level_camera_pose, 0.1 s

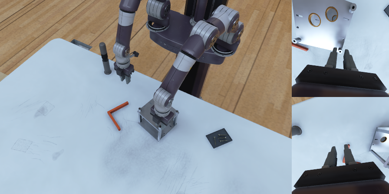R -115 960 801, 1 100 1, 83 0 -56, 26. L 66 941 513, 0 100 1, 75 0 -66, 24. Base. Camera 1863, 0 81 58, 100 0 0
R471740450501600501583500444026 L516735378500600501575500434024 B500500500

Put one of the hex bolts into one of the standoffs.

L517734378
